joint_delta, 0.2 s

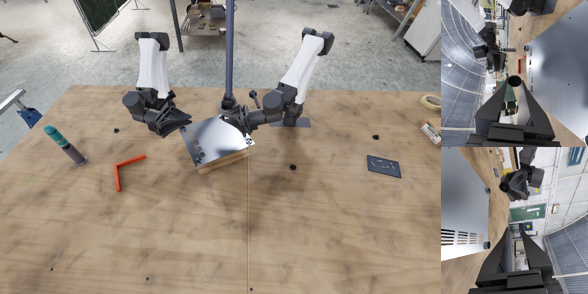R joints -2 -24 155 -27 14 75, 271 -131 201, 27 96 -6, -1 7 100, 22. L joints 33 -17 144 -13 40 64, 234 3 182, 8 -96 -25, 10 26 -96, 26. Camera 806 51 719, -62 -8 -78, -8 100 -4

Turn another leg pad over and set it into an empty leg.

R440434510614518439500 L536485453641545411498
